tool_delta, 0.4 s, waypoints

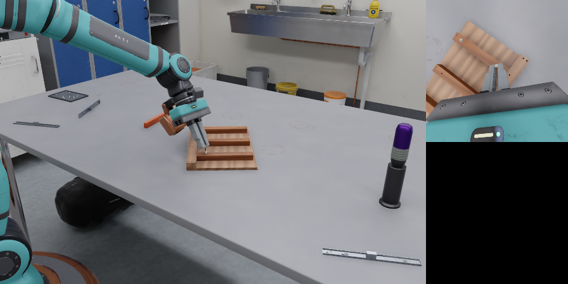R -32 472 1050, 37 86 -36, -67 -2 -74, 6. Base. Camera 526, 0 41 91, 100 1 0

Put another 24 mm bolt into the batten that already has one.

R498500503500500500494
